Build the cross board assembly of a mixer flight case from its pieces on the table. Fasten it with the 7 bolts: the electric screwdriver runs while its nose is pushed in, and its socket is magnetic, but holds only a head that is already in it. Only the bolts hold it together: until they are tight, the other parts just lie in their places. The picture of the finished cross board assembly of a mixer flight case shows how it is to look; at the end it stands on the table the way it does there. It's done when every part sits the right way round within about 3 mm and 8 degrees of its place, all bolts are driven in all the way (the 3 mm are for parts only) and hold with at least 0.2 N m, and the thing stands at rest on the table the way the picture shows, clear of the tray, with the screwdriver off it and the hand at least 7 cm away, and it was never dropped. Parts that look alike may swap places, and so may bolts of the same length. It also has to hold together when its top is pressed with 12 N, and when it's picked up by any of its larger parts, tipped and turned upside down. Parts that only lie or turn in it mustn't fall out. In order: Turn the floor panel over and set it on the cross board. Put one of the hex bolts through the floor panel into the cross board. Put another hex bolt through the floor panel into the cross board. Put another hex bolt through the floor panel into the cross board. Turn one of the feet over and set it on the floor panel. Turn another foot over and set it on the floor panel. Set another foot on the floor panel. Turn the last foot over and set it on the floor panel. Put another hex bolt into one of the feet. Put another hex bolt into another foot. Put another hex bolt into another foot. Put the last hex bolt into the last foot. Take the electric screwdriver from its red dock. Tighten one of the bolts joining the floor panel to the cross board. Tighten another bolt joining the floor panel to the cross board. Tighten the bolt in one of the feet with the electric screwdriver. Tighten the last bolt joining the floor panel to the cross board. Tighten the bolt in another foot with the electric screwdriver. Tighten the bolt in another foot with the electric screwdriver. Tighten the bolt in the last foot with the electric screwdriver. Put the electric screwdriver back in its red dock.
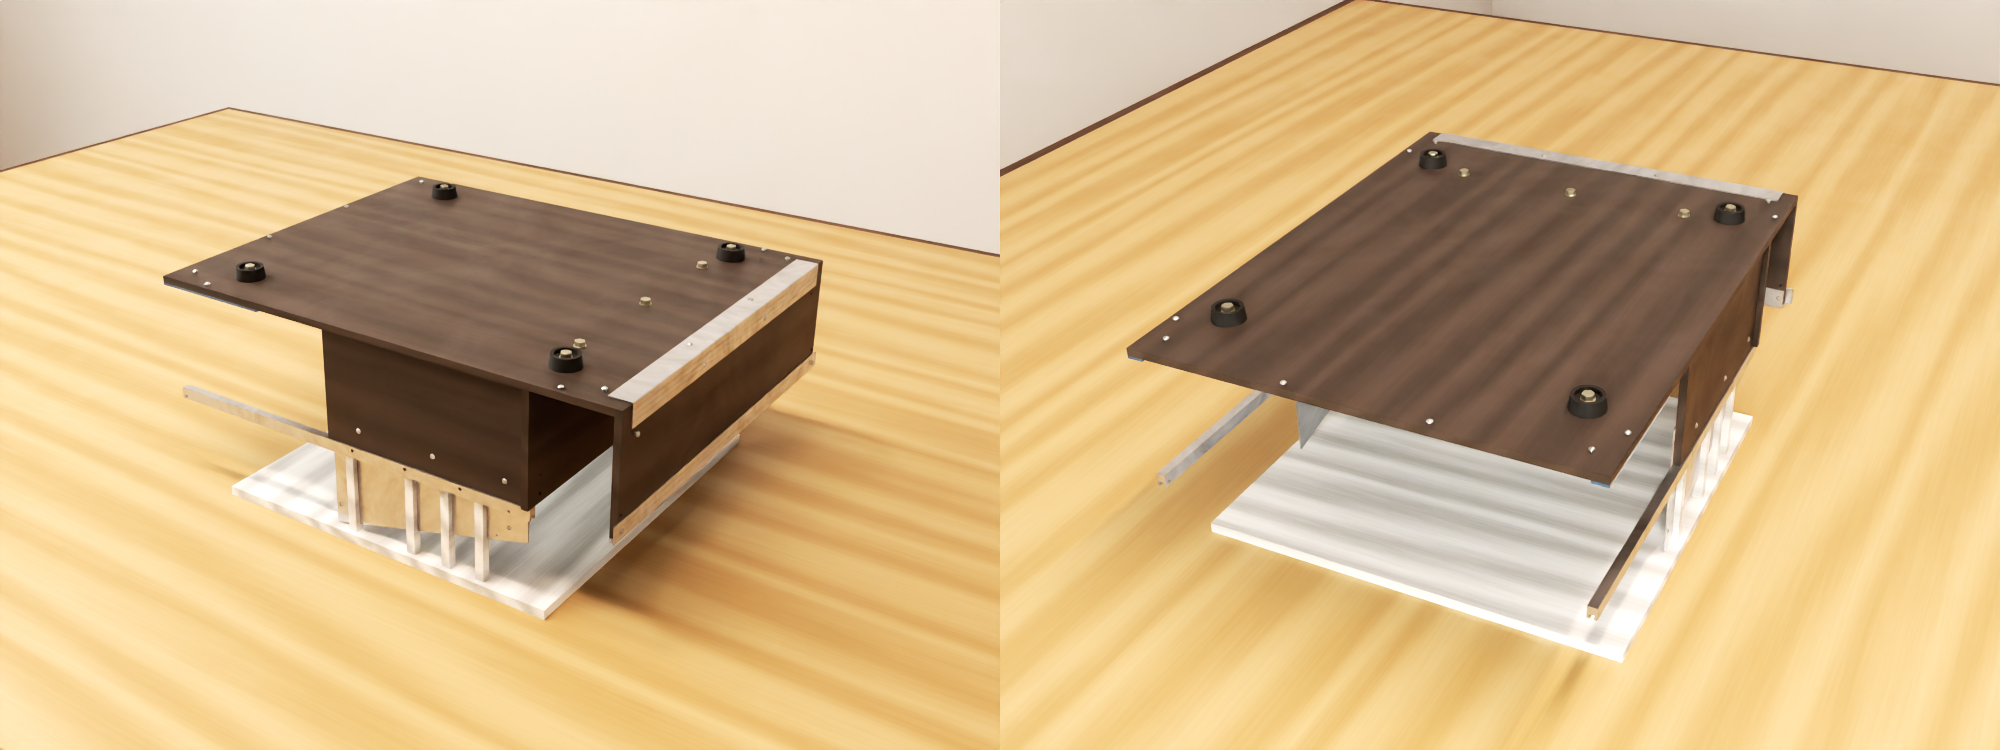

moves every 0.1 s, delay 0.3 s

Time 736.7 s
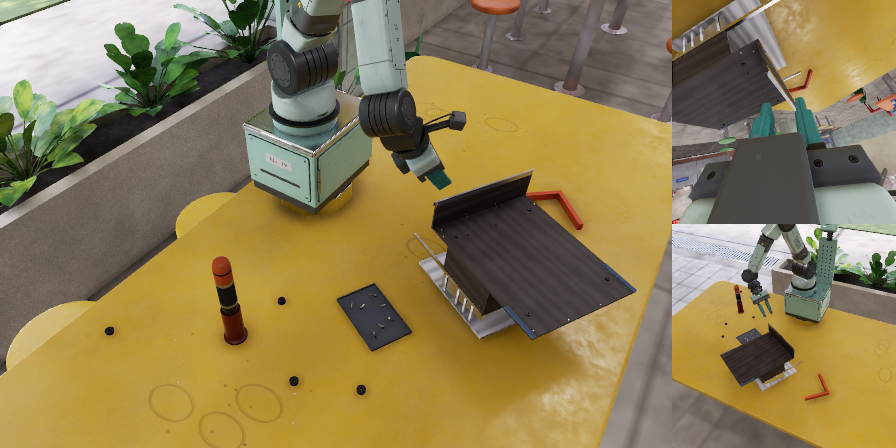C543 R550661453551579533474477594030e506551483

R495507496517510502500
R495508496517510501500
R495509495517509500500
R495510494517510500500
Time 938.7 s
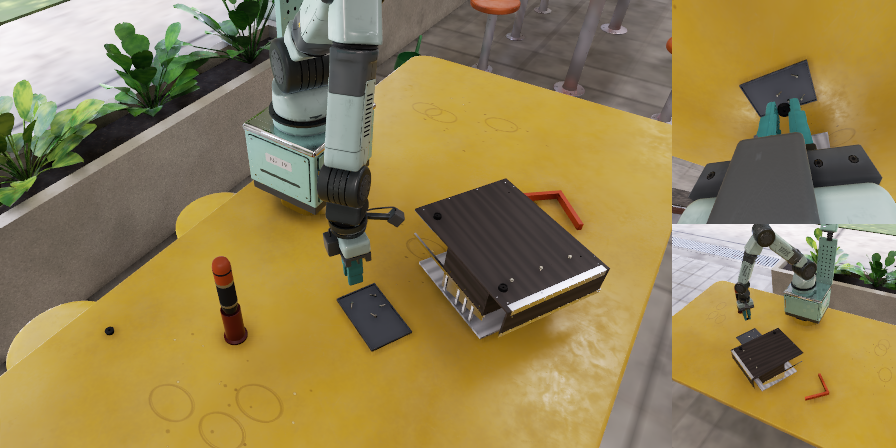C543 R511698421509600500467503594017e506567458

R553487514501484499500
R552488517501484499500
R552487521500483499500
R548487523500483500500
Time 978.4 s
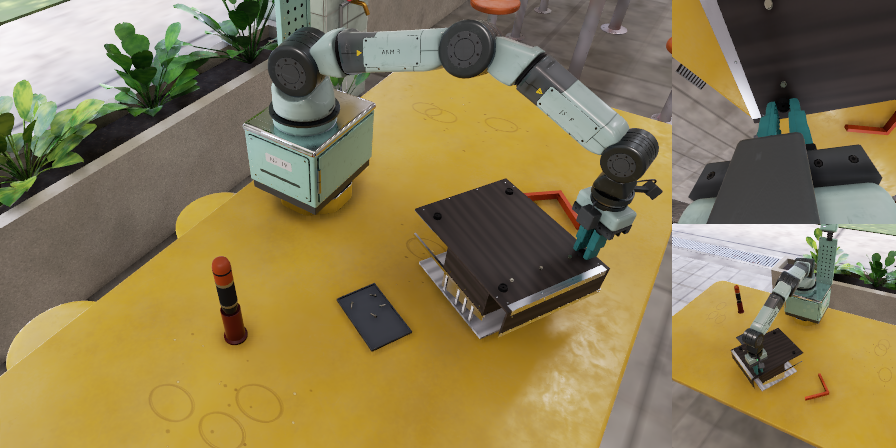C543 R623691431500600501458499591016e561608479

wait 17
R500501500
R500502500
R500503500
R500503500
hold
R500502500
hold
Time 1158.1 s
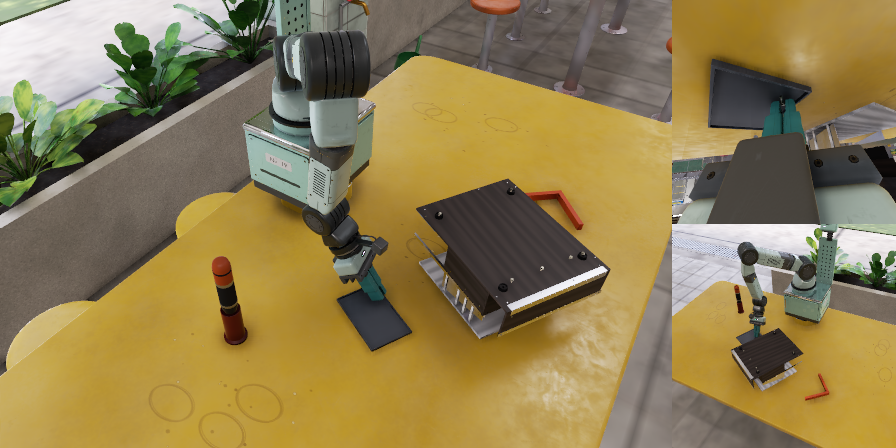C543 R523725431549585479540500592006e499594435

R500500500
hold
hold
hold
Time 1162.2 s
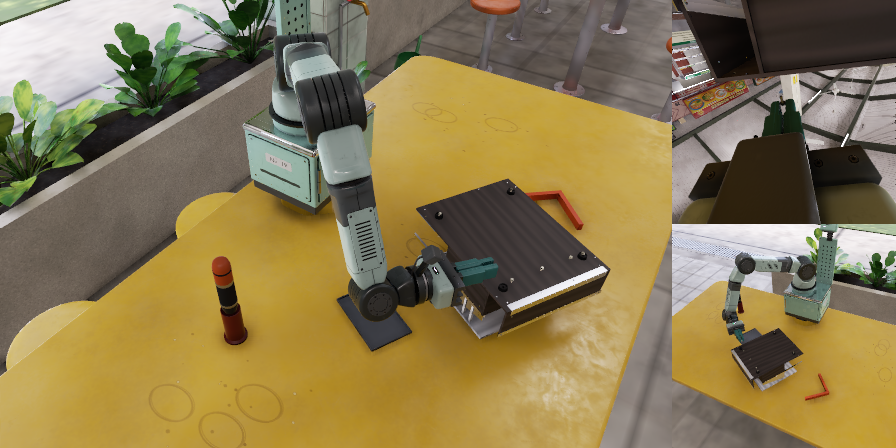C543 R573681412595499531469503595006e498610429

R503510499502497495500
R501510499501499497500
R500507500
hold
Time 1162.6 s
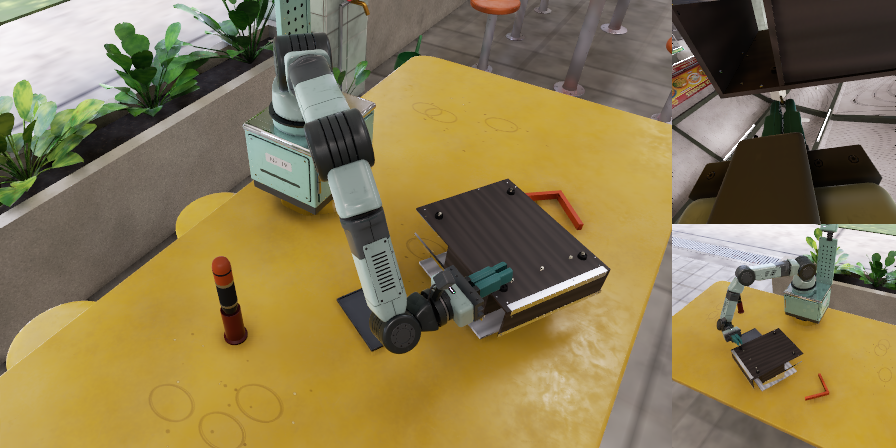C543 R578682410589482542458504591006e501626427

R500501500
hold
hold
Re494501499
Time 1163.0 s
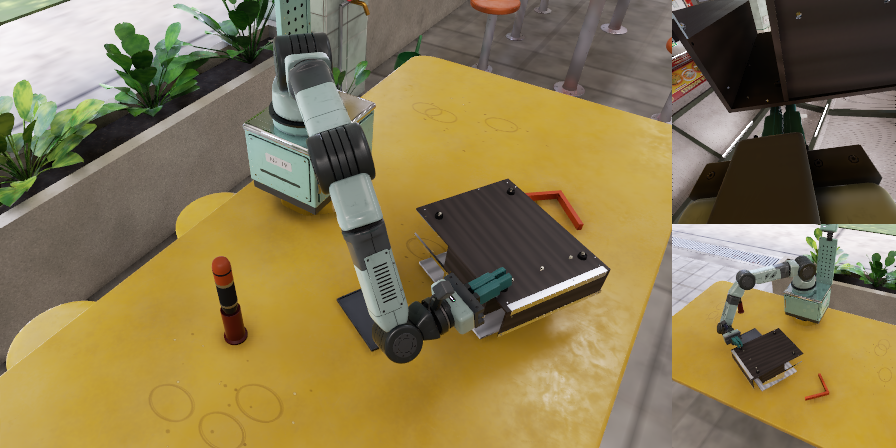C543 R578684410588479542457504590006e502631427

hold
hold
hold
hold
hold
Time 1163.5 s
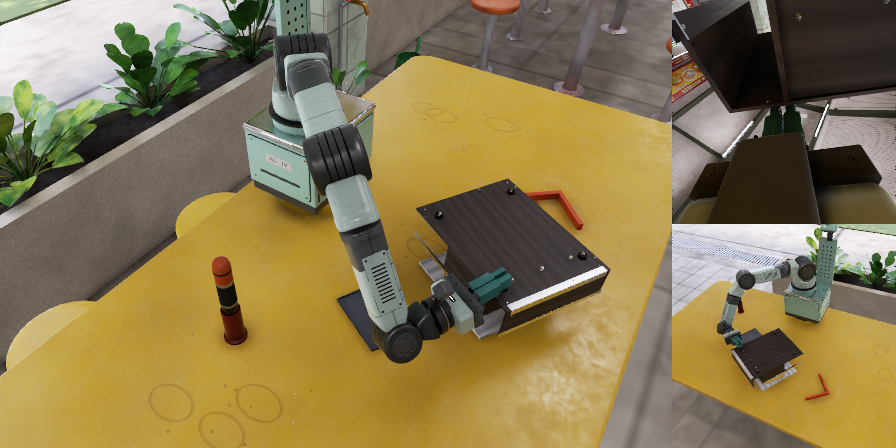C543 R578685410588479542458504590006e500632427

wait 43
R500501500
R500502500499500500500
R500502500
R500502500
R500502500
R500502500
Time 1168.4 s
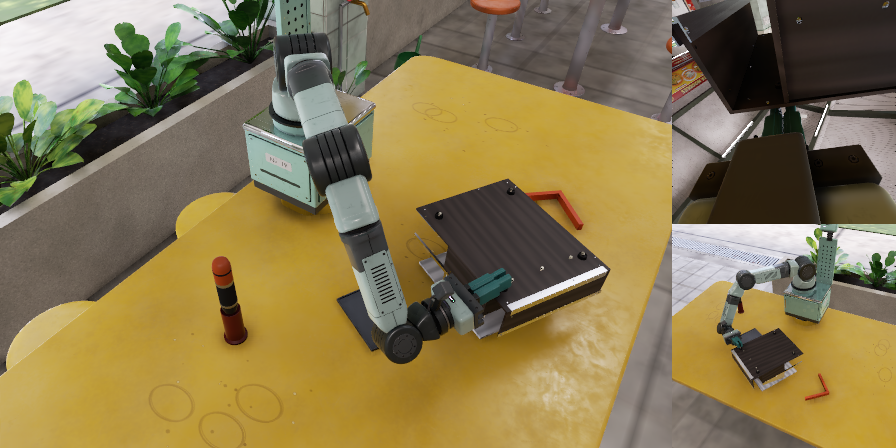C543 R578685410588480543457505590006e500632427

R500502500
R500502500
hold
R500501500
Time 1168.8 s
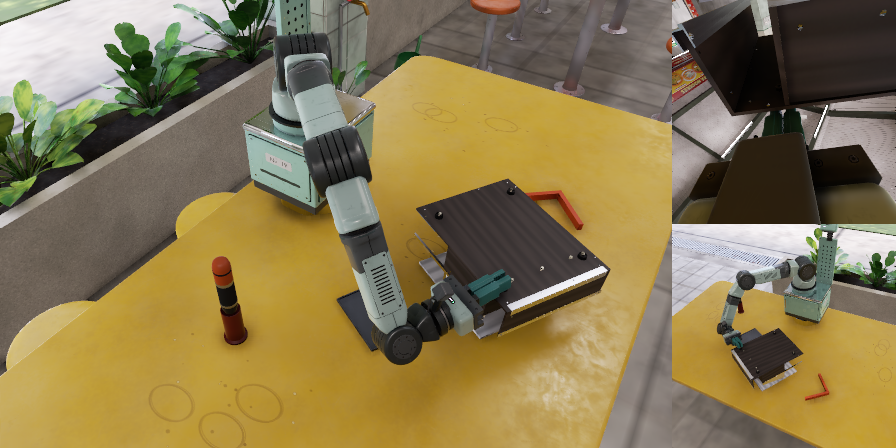C543 R578686410588480543457505590006e500633427

hold
hold
hold
hold
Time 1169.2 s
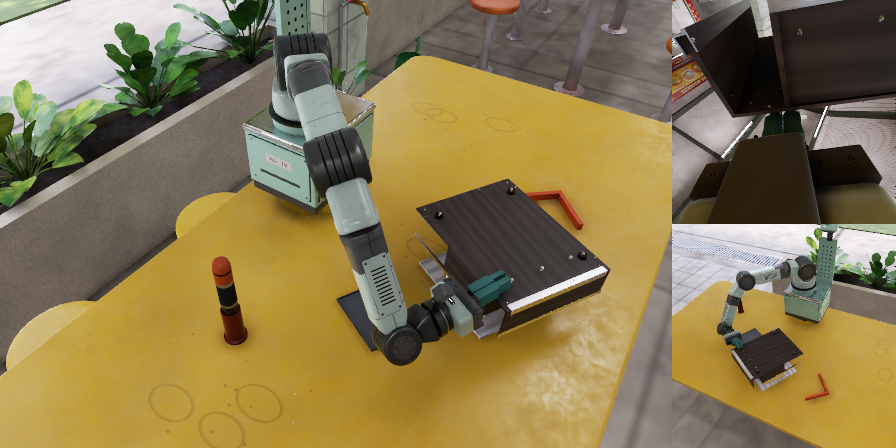C543 R578686410588480543457505590006e500633427

hold
hold
Re487504498
hold
hold
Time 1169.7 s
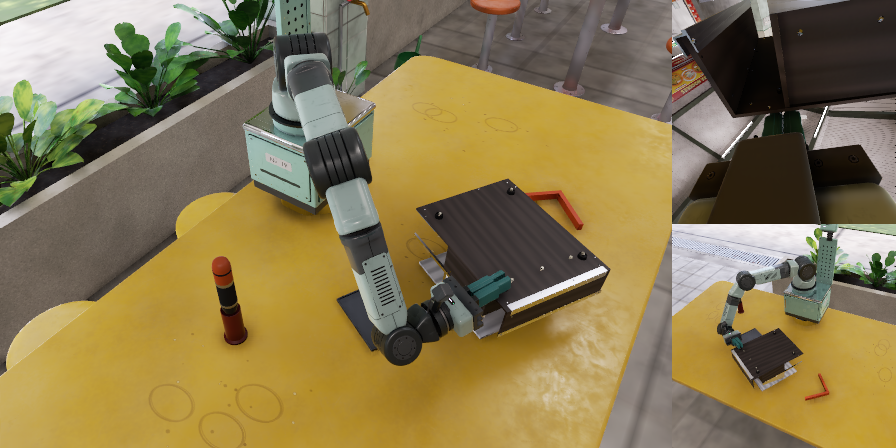C543 R578687410588480543457505590006e500633427

hold
hold
hold
hold
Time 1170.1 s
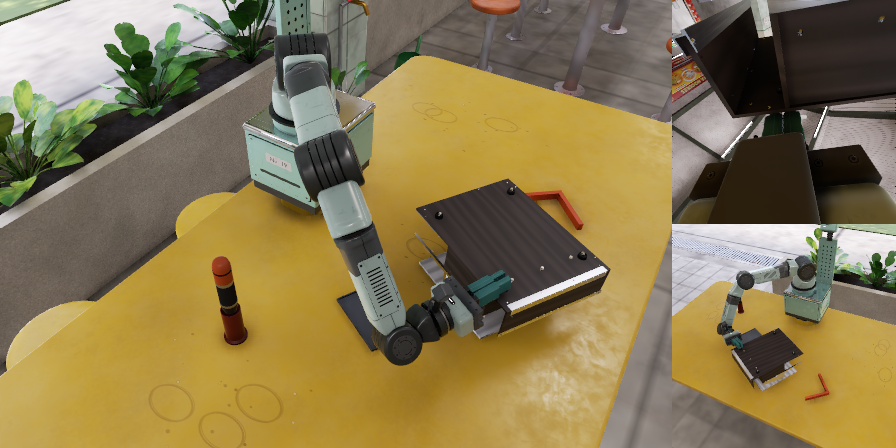C543 R578687410588480543457505590006e497634426

hold
hold
hold
hold
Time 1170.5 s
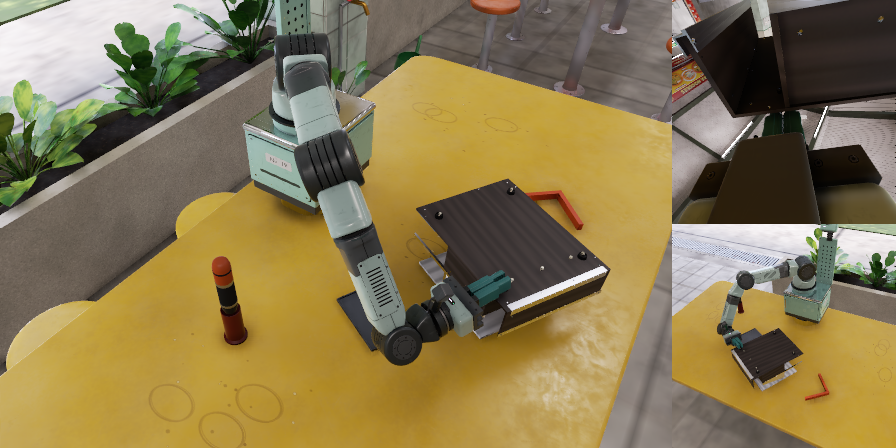C543 R578687410588480543457505590006e497634426

hold
hold
hold
hold
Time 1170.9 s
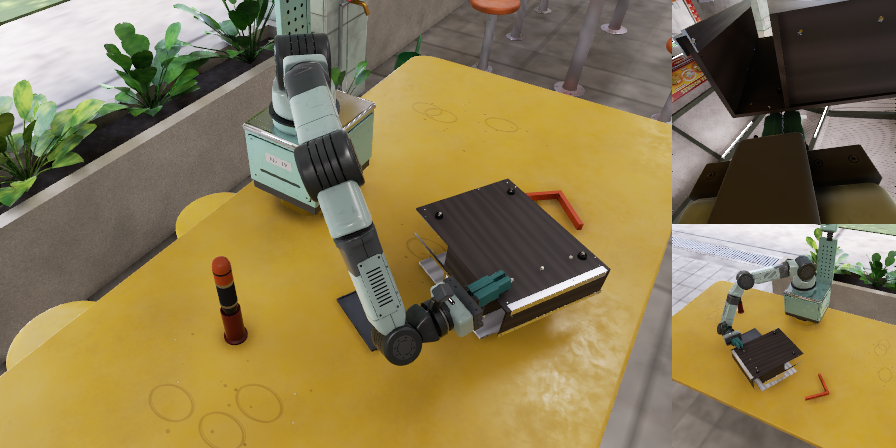C543 R578687410588480543457505590006e497634426

hold
hold
hold
hold
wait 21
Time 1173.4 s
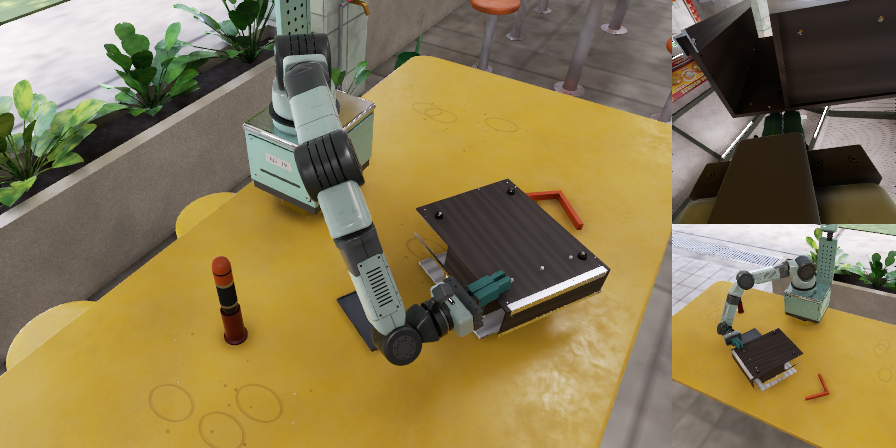C543 R578687410588480543457505590006e497634426

hold
hold
hold
hold
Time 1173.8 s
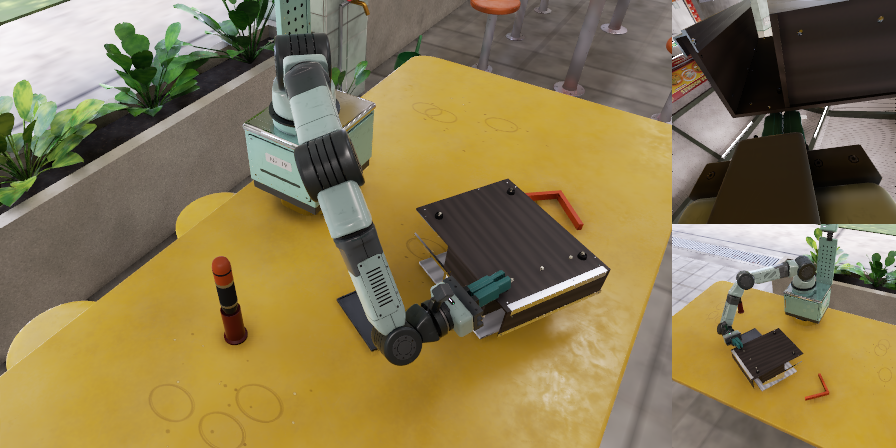C543 R578687410588480543457505590006e497634426

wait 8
R500501500500500500514
R500501500500500500509
hold
hold
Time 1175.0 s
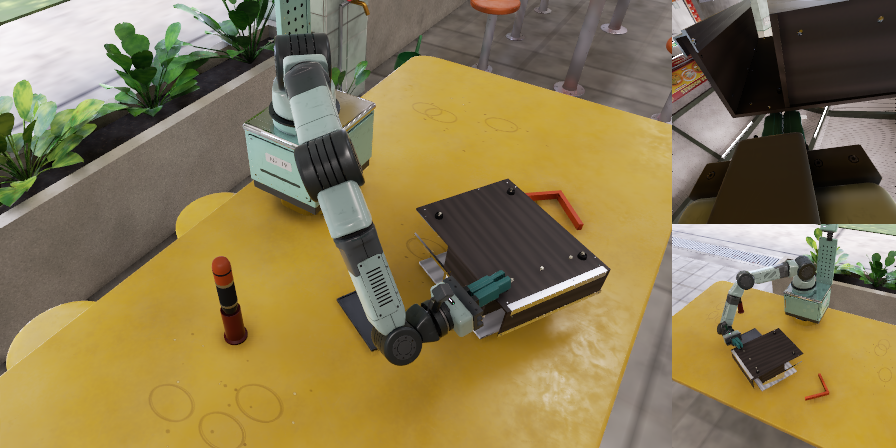C543 R578687410588480543457505590006e497634426

hold
hold
R500497500
R499492500499499501500
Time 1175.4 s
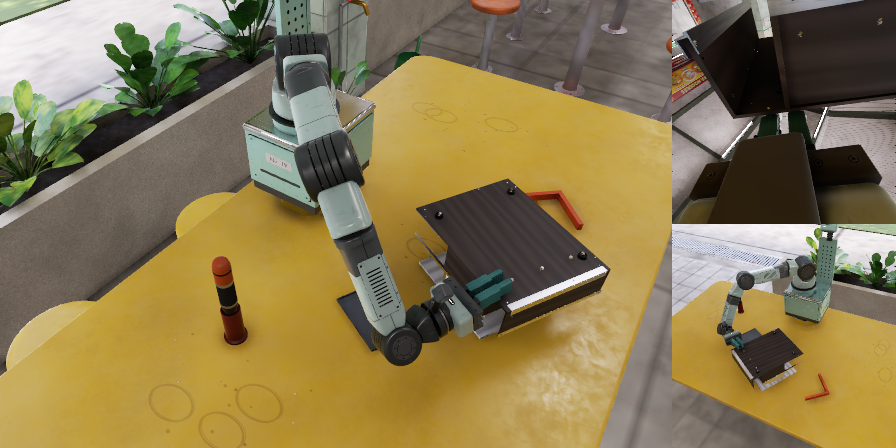C543 R578687410588480543457505590015e497635426

R495485501498498504500
R489478501496497508500
R480475501494495512537
R471477502492494515500
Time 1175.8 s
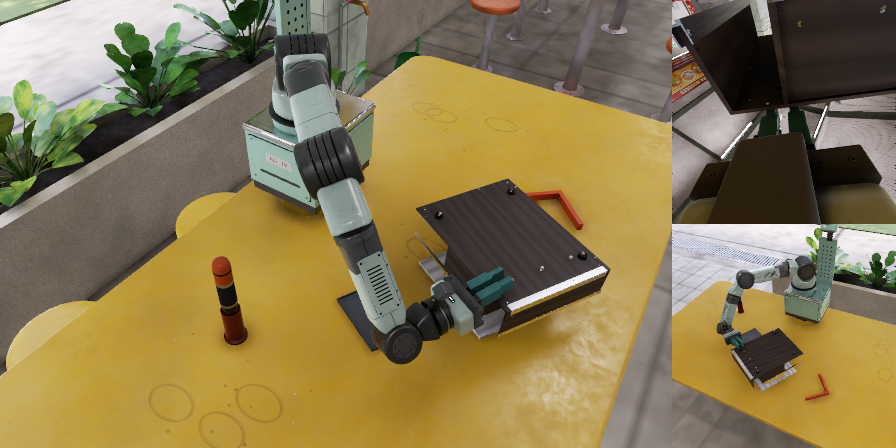C543 R578685410588481544457505590015e497633426

R463480502491493516500
R458483502491493516500
R454485502490493516500
R452486501490493515500
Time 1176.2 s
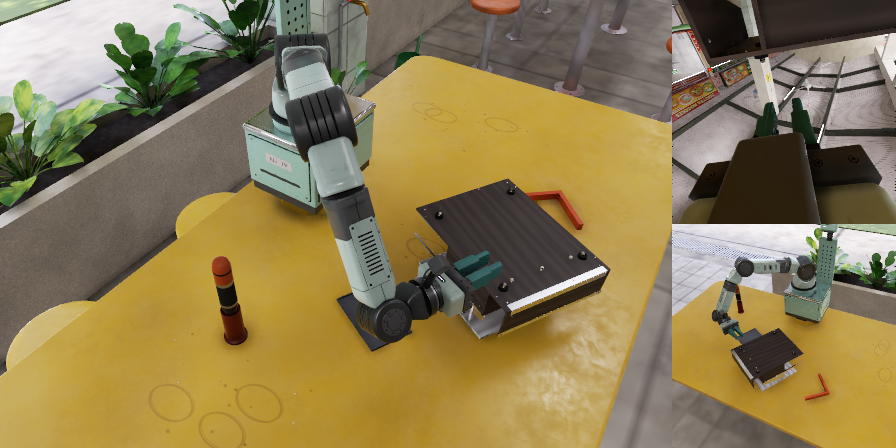C543 R568675411587501550450505586029e494615427

R450488501490493515500
R448489501489493515500
R446489501488492515500
R446491501489492515500
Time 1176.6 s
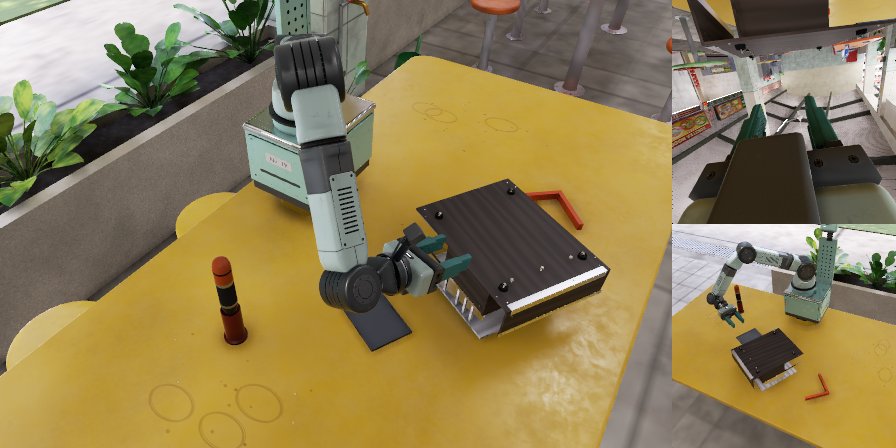C543 R549669411579526556441505581052e490596433

R445492500489493514500
R445493500488493514500
R445493500488493513500
R444494499487492513500
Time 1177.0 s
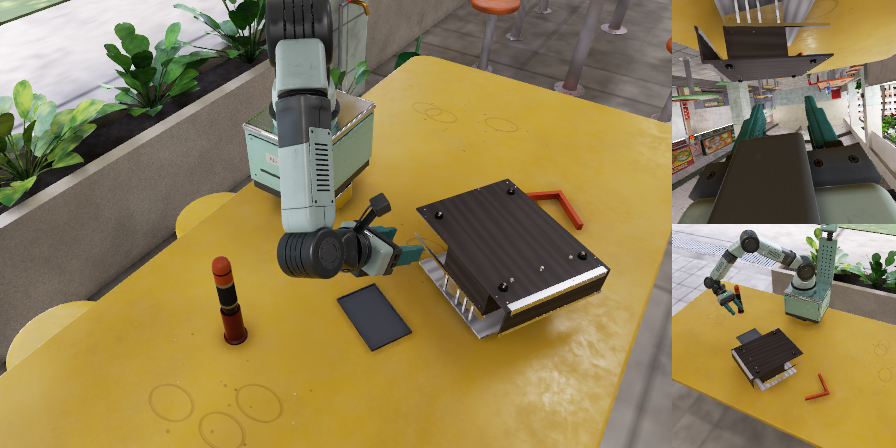C543 R527665411565551556433504574052e486583439

R444495499487492513500
R444496498486493513500
R445497498486493513500
R446498498486493513500
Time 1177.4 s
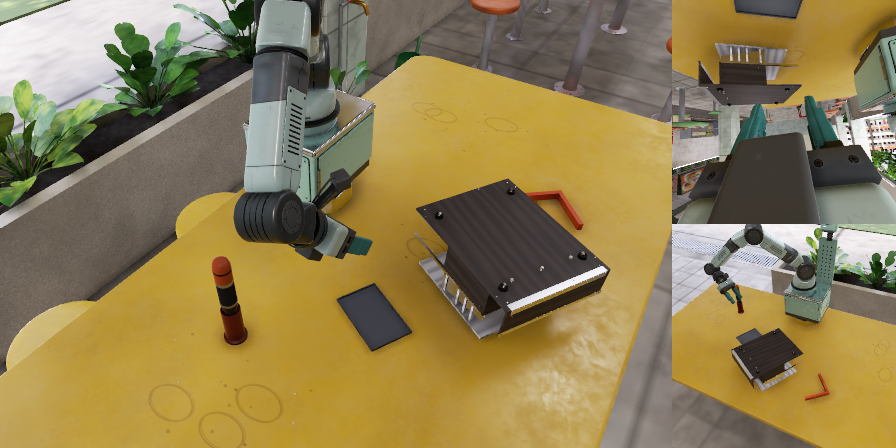C543 R504662411549571551425504566052e483574446

R448499498486493512500
R449500498486493511500
R450502497485493511500
R452505497485493511500
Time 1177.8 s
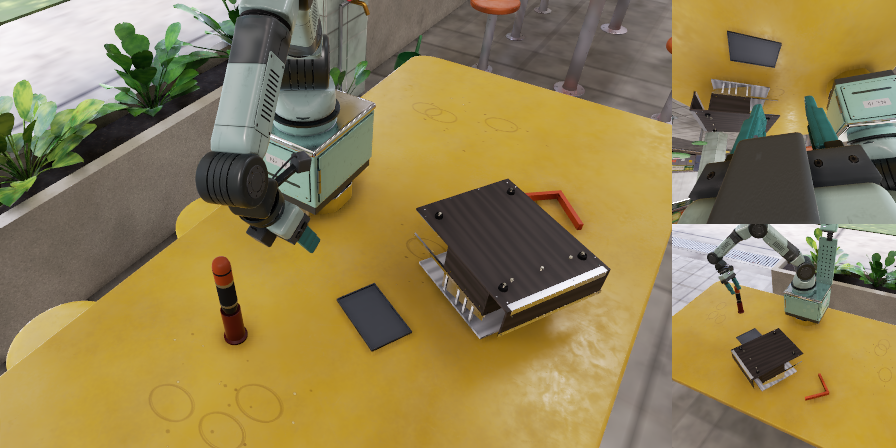C543 R482661410530587538419503558052e480566454

R457507497485494511500
R463509497486494509500
R470511497487494508500
R479513498489495507500
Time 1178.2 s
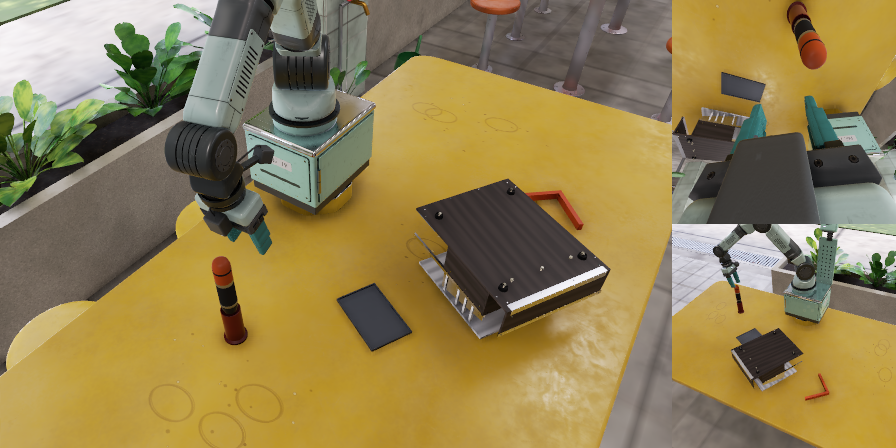C543 R461662409514597521413501550052e477561460

R488512498491497505500
R494509498494498503500
R498505499
hold
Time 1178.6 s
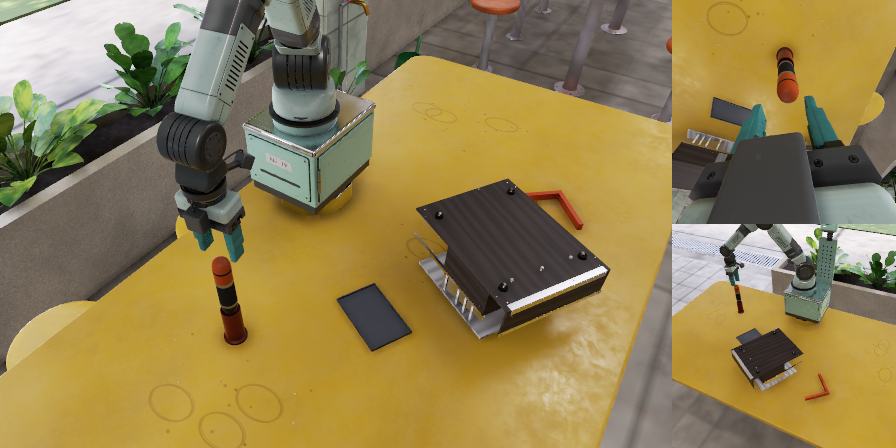C543 R450667408502600504410500543052e475558464

R500501500
hold
hold
hold
hold
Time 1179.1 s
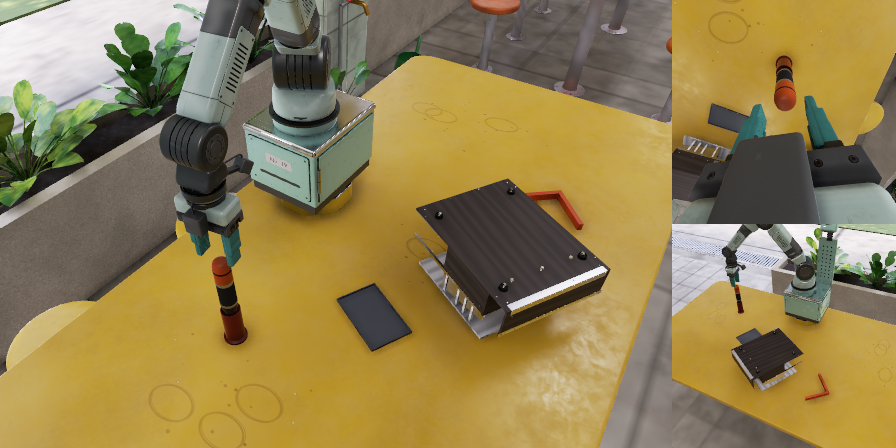C543 R449669407500600500409500542052e475558464

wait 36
R500501500
R500505500
R500512501
R500521501
R499528501
R499531501
R500530500
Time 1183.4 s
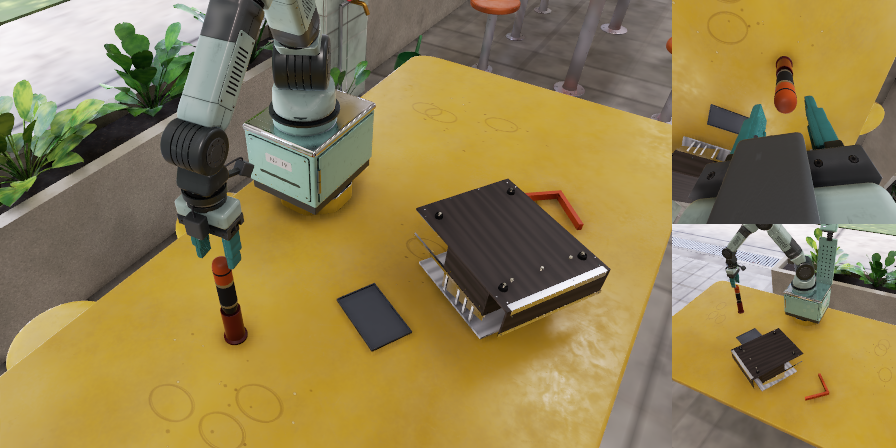C543 R449671407500600500409500542052e475559463

R501526500
R500519500
R499512500
R500507500
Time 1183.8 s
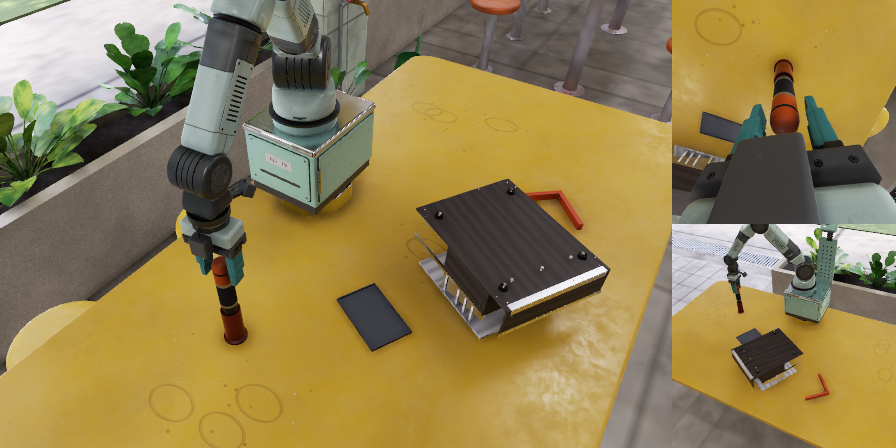C543 R449683408500600500409500542052e473564456

hold
hold
hold
R500500500500500500460
